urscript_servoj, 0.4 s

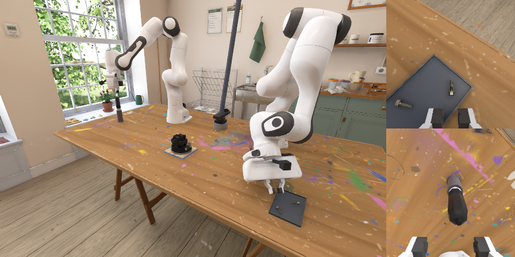R joints -20 -15 -32 148 -11 44 9, 322 -696 994, 0 0 -100, -79 -61 0, 50. L joints -43 26 29 138 -134 36 -33, 552 481 820, 54 45 -71, 64 -77 0, 16. Camera 1137 532 1252, -77 -52 -37, -56 83 0
servoj([-0.3550, -0.2536, -0.5610, 2.5907, -0.1895, 0.7751, 0.1518]) # right
rq_move(96) # right
servoj([-0.7531, 0.4481, 0.5106, 2.4113, -2.3308, 0.6266, -0.5673]) # left
rq_move(205) # left

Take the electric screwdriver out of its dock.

servoj([-0.7492, 0.4830, 0.5048, 2.3929, -2.3626, 0.6429, -0.5509]) # left
